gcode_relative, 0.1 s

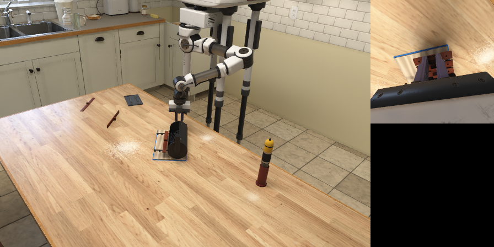R 503 213 59, 0 0 -100, -73 69 0, 17. Base. Camera 1487 1293 891, -60 -63 -50, -74 67 4

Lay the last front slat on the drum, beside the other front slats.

G91 G1 X0.0 Y0.0 Z0.0 A0.0 B0.0 C0.0 S32.0
